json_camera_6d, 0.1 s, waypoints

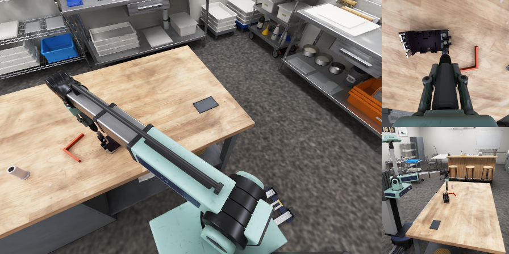R -480 -29 843, 0 58 81, -68 60 -43, 29. Base. Camera 899, 0 -58 -82
{"arm": {"position": [-0.480, -0.029, 0.843], "rotation": [0.738, 0.550, -0.392, -0.675, 0.599, -0.431], "gripper": 0.029}, "base": [0.000, 0.000, 0.000]}

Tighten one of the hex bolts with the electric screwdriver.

{"arm": {"position": [-0.481, -0.027, 0.847], "rotation": [0.737, 0.554, -0.386, -0.675, 0.605, -0.422], "gripper": 0.000}, "base": [0.000, -0.001, 0.000]}
